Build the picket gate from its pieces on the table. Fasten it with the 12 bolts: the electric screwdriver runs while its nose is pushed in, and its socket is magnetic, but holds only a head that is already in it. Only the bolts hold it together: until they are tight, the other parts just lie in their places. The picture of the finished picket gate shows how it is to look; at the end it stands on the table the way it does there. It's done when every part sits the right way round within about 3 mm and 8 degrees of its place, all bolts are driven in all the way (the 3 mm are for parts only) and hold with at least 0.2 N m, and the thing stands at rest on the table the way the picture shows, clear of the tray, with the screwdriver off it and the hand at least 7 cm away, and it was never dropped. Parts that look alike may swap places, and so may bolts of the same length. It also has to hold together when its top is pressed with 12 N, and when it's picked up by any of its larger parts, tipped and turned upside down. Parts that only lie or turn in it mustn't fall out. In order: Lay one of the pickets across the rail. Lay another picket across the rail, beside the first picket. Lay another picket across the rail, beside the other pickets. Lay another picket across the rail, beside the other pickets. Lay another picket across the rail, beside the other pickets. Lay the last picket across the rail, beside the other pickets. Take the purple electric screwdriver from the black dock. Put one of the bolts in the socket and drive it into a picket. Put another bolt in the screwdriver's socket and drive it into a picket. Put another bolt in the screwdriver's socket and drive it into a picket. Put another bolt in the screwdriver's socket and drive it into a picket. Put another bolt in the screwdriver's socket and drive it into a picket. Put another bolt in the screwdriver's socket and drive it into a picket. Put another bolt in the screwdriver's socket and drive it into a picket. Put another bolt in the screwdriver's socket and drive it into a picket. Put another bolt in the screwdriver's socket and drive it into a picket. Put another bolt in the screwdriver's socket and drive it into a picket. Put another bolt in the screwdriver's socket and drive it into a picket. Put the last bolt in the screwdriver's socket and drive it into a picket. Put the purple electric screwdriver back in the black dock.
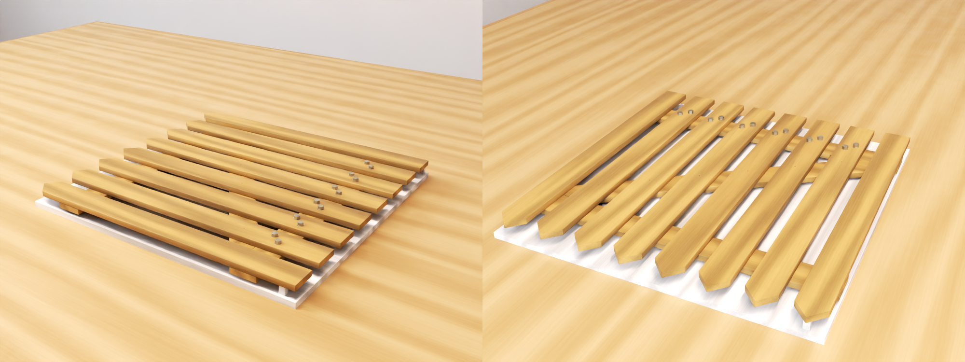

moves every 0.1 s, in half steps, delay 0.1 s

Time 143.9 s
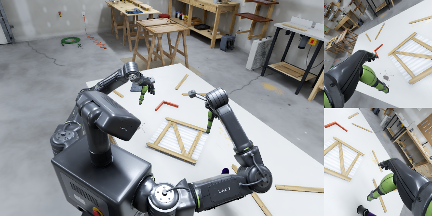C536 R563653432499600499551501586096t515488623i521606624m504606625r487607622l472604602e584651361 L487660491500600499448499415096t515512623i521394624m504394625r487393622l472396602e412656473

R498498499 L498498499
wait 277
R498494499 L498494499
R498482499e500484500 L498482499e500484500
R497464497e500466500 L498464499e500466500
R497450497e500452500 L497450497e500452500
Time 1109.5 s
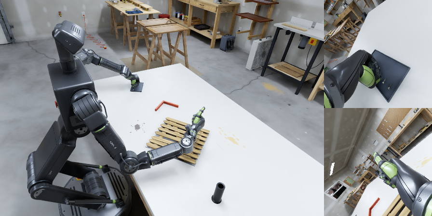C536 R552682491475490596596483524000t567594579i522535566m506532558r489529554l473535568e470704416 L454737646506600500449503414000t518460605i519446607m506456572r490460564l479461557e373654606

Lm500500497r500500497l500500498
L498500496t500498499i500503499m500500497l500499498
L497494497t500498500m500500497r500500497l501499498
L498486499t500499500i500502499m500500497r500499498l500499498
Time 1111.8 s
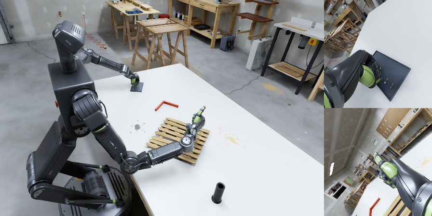C536 R552680491475490596596484524000t567594579i522535566m506532558r488529554l473535568e470703416 L454735646506600500449503414000t518460606i519447608m506456569r490459561l479460555e372653607

hold
L497496497
hold
hold
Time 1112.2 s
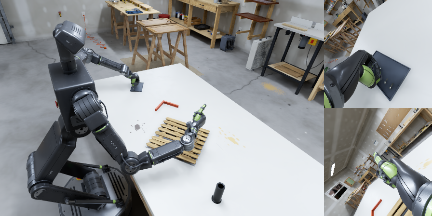C536 R552677491475489596596484523000t567594579i522535566m506532558r488529554l473535568e471703414 L454734646506600500449503414000t518460606i519447608m506456569r490459561l479460555e371653607

hold
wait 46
R496494499 L499494492500502497500
R492488504 L501488483499506494500
R485482511498496499500 L504478467497510487500
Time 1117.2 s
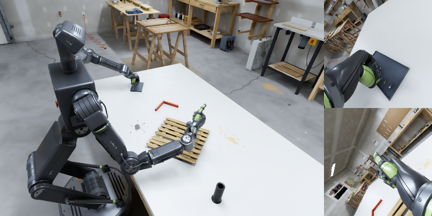C536 R552677491475488596596484523000t567594579i522535566m506532558r488529554l473535568e471703414 L454734645507600500448503414000t518460606i519447608m506456569r490459561l479460555e371653607

R477474522498494499500 L508470449497516479500
R469468531500492500500 L514466439493522474500
R461466538500492500500 L512466438490522471500
R461466541498492499500 L513466440486520470500
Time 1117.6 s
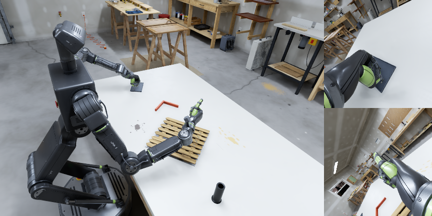C536 R546671496470488595595484528000t567594579i522535566m506532558r488529554l473535568e471702414 L457728634522597494439509422000t518460606i519447608m506456569r490459561l479460555e364651606

R461468538498490499500 L513470446483520470500
R461468538500490500500 L514474452480518471500
R460466540500490500500 L511476455480516471500
R460466540500492500500 L513478456477514471500
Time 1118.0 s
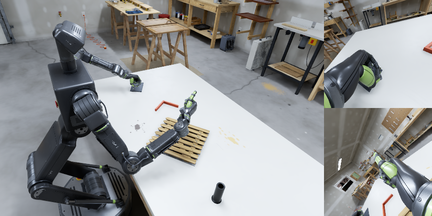C536 R538665505464489593593484534000t567594579i522535566m506532558r488529554l473535568e472702414 L461722623541589478431514429000t518460606i519447608m506456569r490459561l479460555e357650605

R460468540498492499500e516488500 L513482459476514473500
R461468541498490499500 L513484462476512473500
R463466539498490499500 L515486460474510471500
R463468539500492500500 L515488460473508473500
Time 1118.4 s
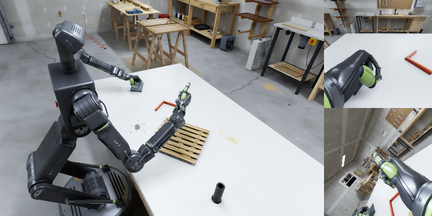C536 R529658514457489590590484541000t567594579i522535566m506532558r488529554l473535568e475700415 L465718613555573460428517433000t518460606i519447608m506456569r490459561l479460555e355651605

R460468540500492500500 L515486460473506473500
R460468540500490500500 L516486459472504472500
R463466539498490499500 L516488459470502473500
R463466539498492499500 L520488457472502474500
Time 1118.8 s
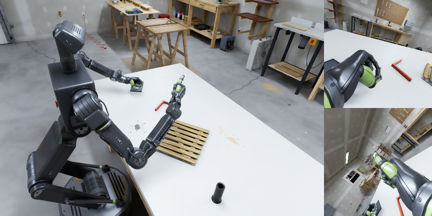C536 R520651524451489586587484547000t567594579i522535566m506532558r488529554l473535568e479697420 L469714604567548443429518432000t518460606i519447608m506456569r490459561l479460555e357658603

R463468539500492500500 L520488454472500474500
R461468541500490500500 L522490451472496474500
R461468541498490499500 L523488449471494476500
R461466541498492499500 L526488443471490476500
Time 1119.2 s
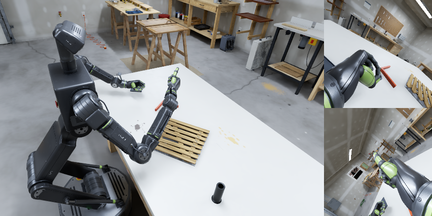C536 R512646532446489583584484553000t567594579i522535566m506532558r488529554l473535568e482696424 L474712595574525437433516427000t518460606i519447608m506456569r490459561l479460555e359664602

R462466536498492499500 L527486439472488477500
R462466536500492500500 L529486433472484477500
R461468538500490500500 L531486430474480478500
R460468540498490499500 L534486424477476481500
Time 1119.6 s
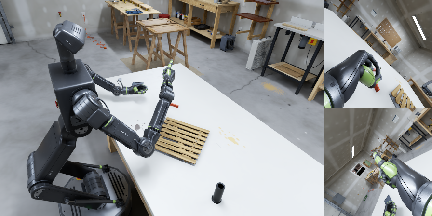C536 R504639541440488579580485558000t567594579i522535566m506532558r488529554l473535568e486693431 L481708582582498443443511418000t518460606i519447608m506456569r490459561l479460555e362677597

R461468541498492499500 L539482421481474482500
R461468541500492500500 L544482415484470485500
R463468539500492500500e513480541 L546482409486466489500
R462468536500492497500 L546484409489464491500
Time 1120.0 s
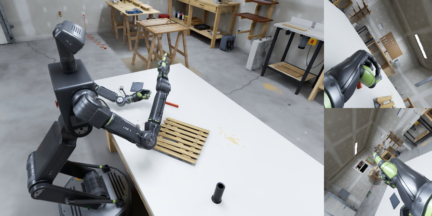C536 R495633551435488575576485563000t567594579i522535566m506532558r488529554l473535568e488689440 L490704566591481462462505407000t518460606i519447608m506456569r490459561l479460555e368695584

R464468535500492497500 L544484415494466495500e568566401
R469472529498492499500 L538484425495470496500
R478480521 L526486446497478497500
R485486511500498500500 L514492467498488499500
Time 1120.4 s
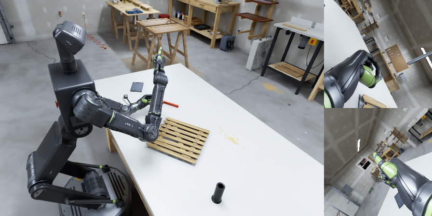C536 R488627558430489571572484568000t567594579i522535566m506532558r488529554l473535568e490685449 L500701550596475487487500401000t518460606i519447608m506456569r490459561l479460555e384711559

hold
L500498497
hold
R498498499
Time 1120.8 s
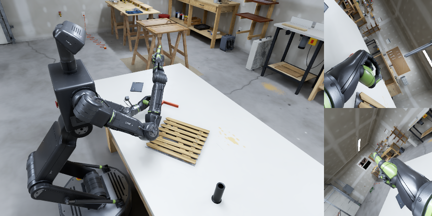C536 R487626559430488571572484568000t567594579i522535566m506532558r488529554l473535568e490685450 L501701548596475489489500401000t518460606i519447608m506456569r490459561l479460555e385712557

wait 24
R498508499
R498520499498504499500
R498540499498506499500
R498554499501508498500
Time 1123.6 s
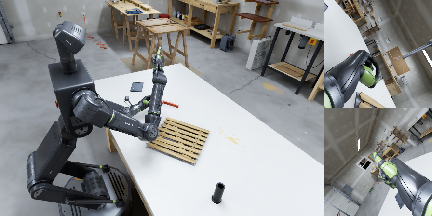C536 R488629559431489572572485567000t567594579i522535566m506532558r488529554l473535568e489686449 L501701548596475489488500401000t518460606i519447608m506456569r490459561l479460555e385712558

R500560500500508500500
R502554501498508499500
R499540502498506499500
R499522502
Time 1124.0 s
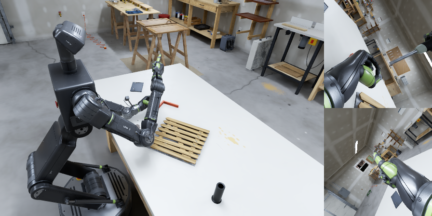C536 R488641559435489575576484563000t567594579i522535566m506532558r488529554l473535568e484693446 L501701548596475489488500401000t518460606i519447608m506456569r490459561l479460555e385712558

R498508499
R498504499
hold
R497500500
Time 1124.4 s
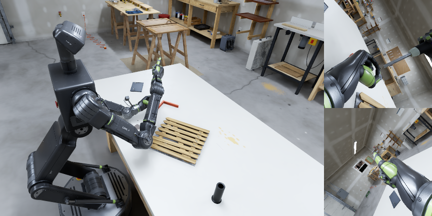C536 R488645559436489576577485562000t567594579i522535566m506532558r488529554l473535568e482695445 L501701548596475489488500401000t518460606i519447608m506456569r490459561l479460555e385712558

hold
R498500499
hold
hold
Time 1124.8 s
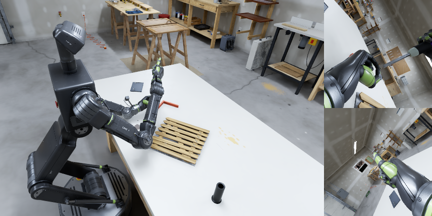C536 R488646560436489576577485562000t567594579i522535566m506532558r488529554l473535568e482695445 L501701548596475489488500401000t518460606i519447608m506456569r490459561l479460555e385712558

R497496497
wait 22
R498500499
R498506499
R498508499
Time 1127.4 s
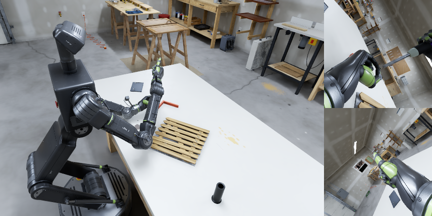C536 R488646559436489576577485562000t567594579i522535566m506532558r488529554l473535568e482695445 L501701548596475489488500401000t518460606i519447608m506456569r490459561l479460555e385712558

hold
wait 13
R496500499
R496506499
R497506497
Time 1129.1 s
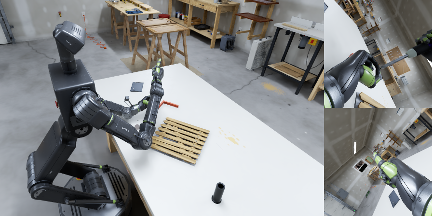C536 R488647559436489576577485562000t567594579i522535566m506532558r488529554l473535568e482695444 L501701548596475489488500401000t518460606i519447608m506456569r490459561l479460555e385712558

hold
L498496499
R498496499
R498492499
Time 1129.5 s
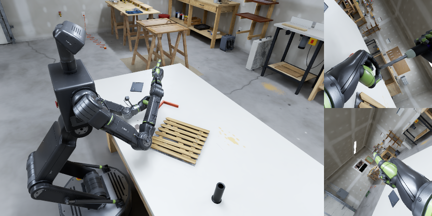C536 R488648559436489576577484562000t567594579i522535566m506532558r488529554l473535568e482696444 L501701548596475489488500401000t517460606i519447608m506456569r490459561l479460555e385712558

R498486499500502500500
R498482499
R498484499
R498488499
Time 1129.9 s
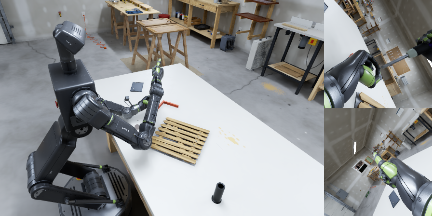C536 R488646559437489577577485562000t567594579i522535566m506532558r488529554l473535568e482695445 L501701548596475489488500401000t518460606i519447608m506456569r490459561l479460555e385712558

hold
hold
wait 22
R498498499
R498506499
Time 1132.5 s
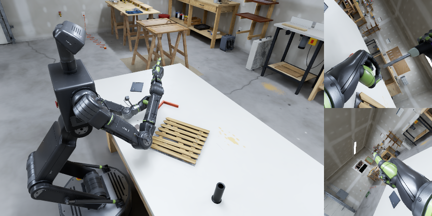C536 R488645559437489577577485562000t567594579i522535566m506532558r488529554l473535568e482695445 L501701548596475489488500401000t518460606i519447608m506456569r490459561l479460555e385712558

R498510499
R498506499
hold
R498498499
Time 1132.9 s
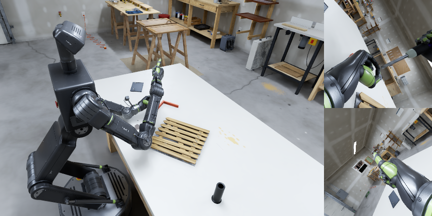C536 R489647559437489577577485562000t567594579i522535566m506532558r488529554l473535568e482696444 L501701548596475489488500401000t518460606i519447608m506456569r490459561l479460555e385712558

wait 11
R497498497
R497504497
R498506496
R498504499
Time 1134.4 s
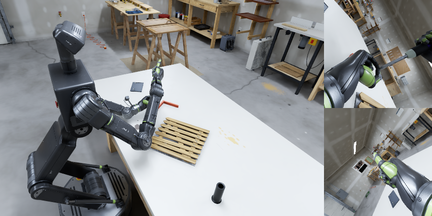C536 R489648559437489577577485561000t567594579i522535566m506532558r488529554l473535568e481696444 L501701548596475489488500401000t517460606i519447608m506456569r490459561l479460555e385712558

hold
R497496500
R498492499
R498488499
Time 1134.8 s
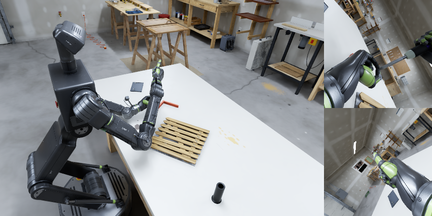C536 R489648559437489577577484562000t567594579i522535566m506532558r488529554l473535568e482696444 L501701548596475489488500401000t518460606i519447608m506456569r490459561l479460555e385712558

R498484499
R498484499
R498486499
hold
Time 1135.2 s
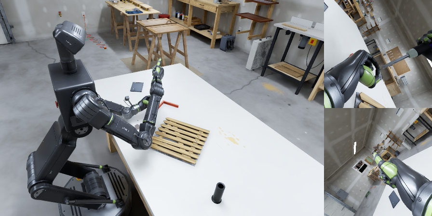C536 R489646559437489577577485562000t567594579i522535566m506532558r488529554l473535568e482695445 L501701548596475489488500401000t518460606i519447608m506456569r490459561l479460555e385712558

hold
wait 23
R498500499
R500508497
R501510496
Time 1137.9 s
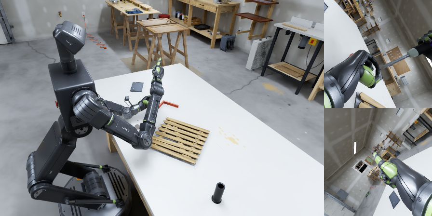C536 R489647559437488577577485562000t567594579i522535566m506532558r488529554l473535568e482695444 L501701548596475489488500401000t518460606i519447608m506456569r490459561l479460555e385712558

hold
R498498499
hold
hold
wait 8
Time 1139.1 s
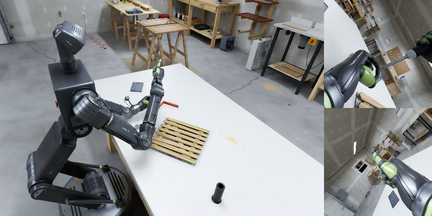C536 R489648559437489577577485562000t567594579i522535566m506532558r488529554l473535568e482696444 L501701548596475489488500401000t518460606i519447608m506456569r490459561l479460555e385712558

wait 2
R498500499
R498504499
R498506499
hold
R498496499
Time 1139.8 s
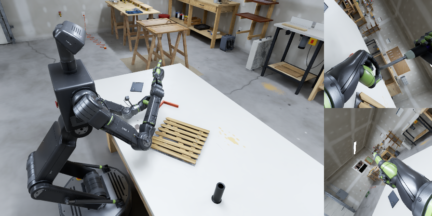C536 R489649559437488577577485562000t567594579i522535566m506532558r488529554l473535568e482696444 L501701548596475489488500401000t518460606i519447608m506456569r490459561l479460555e385712558

R498494499
R498490499
R496486499
R496484499
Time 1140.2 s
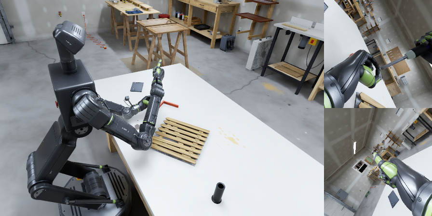C536 R489648559437489577577485562000t567594579i522535566m506532558r488529554l473535568e482696444 L501701548596475489488500401000t518460606i519447608m506456569r490459561l479460555e385712558

R498486499
R498490499
hold
hold
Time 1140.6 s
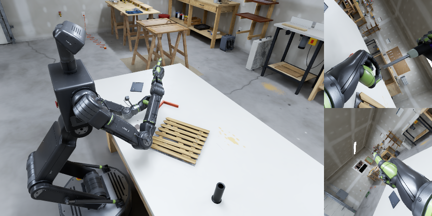C536 R489646559437488577577485562000t567594579i522535566m506532558r488529554l473535568e482695445 L501701548596475489488500401000t518460606i519447608m506456569r490459561l479460555e385712558

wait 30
R498494499
R497478497498496499500
R494456498500494497500
R494430498500492497500e530462514 L498498499
R491416498500490500500
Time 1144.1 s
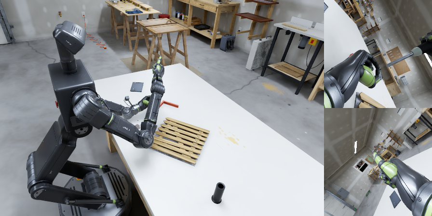C536 R489640559434489575575484564000t567594579i522535566m506532558r488529554l473535568e486691447 L501701548596475489488500401000t518460606i519447608m506456569r490459561l479460555e385712558

R493428496500490500500
R494452498498494499500
R496474499
R497488497
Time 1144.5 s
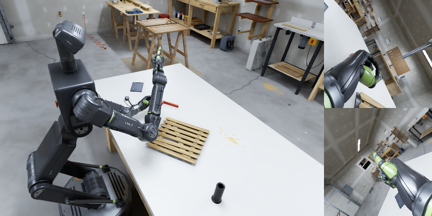C536 R488628559430489571572484568000t567594579i522535566m506532558r488529554l473535568e490685449 L501701548596475489488500401000t518460606i519447608m506456569r490459561l479460555e385711558

hold
hold
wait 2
L498498499503504500500
L499500502507508498500
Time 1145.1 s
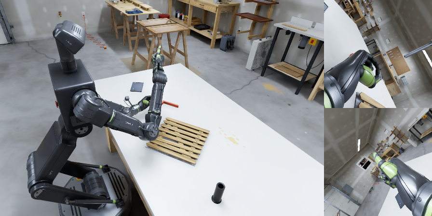C536 R488627559430489571572484568000t567594579i522535566m506532558r488529554l473535568e490684450 L501701548596475488488500401000t518460606i519447608m506456569r490459561l479460555e385711558

L500500503512516495500
L499500504518524494500
L499500504519528495500
L501500506521530497500
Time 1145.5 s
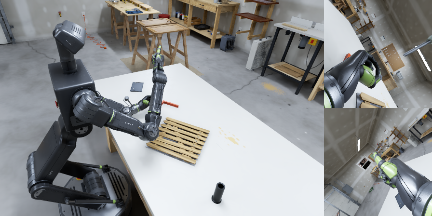C536 R488627559430489571572484568000t567594579i522535566m506532558r488529554l473535568e490684450 L501701548593474473475511404000t518460606i519447608m506456569r490459561l479460555e383707567

L501500506523530498500
L501502506524530499500
L500504503526528500500
L500504503526528503500
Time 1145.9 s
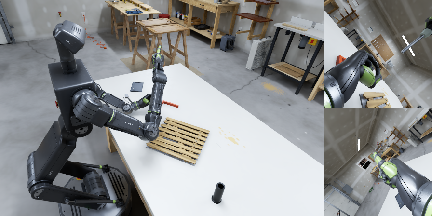C536 R487627559430489571572484568000t567594579i522535566m506532558r488529554l473535568e490684450 L501702549585478452457525413000t518460606i519447608m506456569r490459561l479460555e384702575

L500508503526528503500
L500512503527526504500
L502516501528524507500
L503516500528524507500
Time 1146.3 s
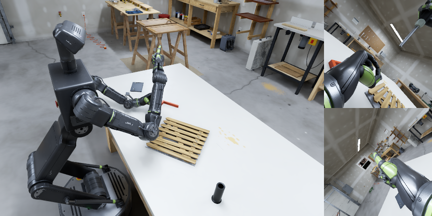C536 R487627559430489571572484568000t567594579i522535566m506532558r488529554l473535568e490684450 L501705549574492433441539429000t518460606i519447608m506456569r490459561l479460555e386693585

L503516503529522508500
L502516501530522511500
L503516500530520514500
L501514498530518514500
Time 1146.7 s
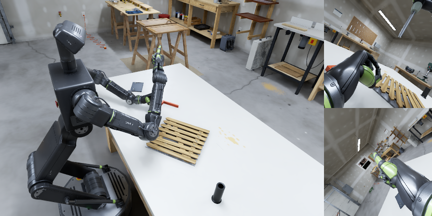C536 R487627559430489571572484568000t567594579i522535566m506532558r488529554l473535568e490684450 L501710549562512422427547450000t518460606i519447608m506456569r490459561l479460555e390685591

L501514498533516514500
L501516498533514514500
L501516496531512515500
L500516497532512518500
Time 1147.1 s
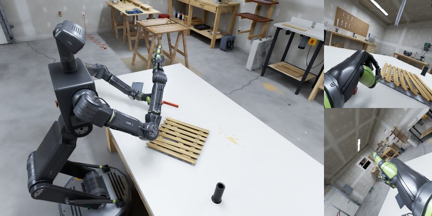C536 R487627559430489571572484568000t567594579i522535566m506532558r488529554l473535568e490684450 L501715549549536421417548470000t518460606i519447608m506456569r490459561l479460555e394676596

L501514498532510518500
L501514498534506518500
L501516493533504519500
L501518493533502519500
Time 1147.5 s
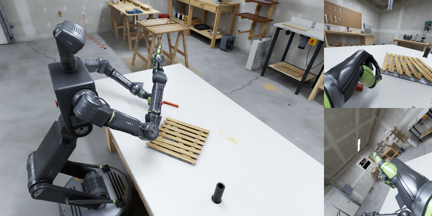C536 R487627559430489571572484568000t567594579i522535566m506532558r488529554l473535568e490684450 L501720549538559429410541486000t518460606i519447608m506456569r490459561l479460555e398667599

L501518493533502519500
L502516494533500519500
L504516493532496518500
L501518493532494518500
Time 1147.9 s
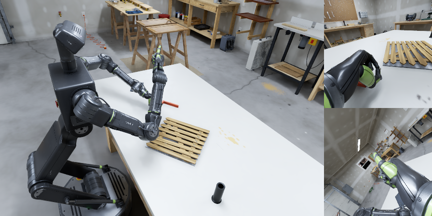C536 R487627559430489571572484568000t567594579i522535566m506532558r488529554l473535568e490684450 L502725549527579446405529496000t518460606i519447608m506456569r490459561l479460555e403659600

L499518494533494519500
L501516493532492518500e531490487
L502518491532490518500
L501520493532486518500
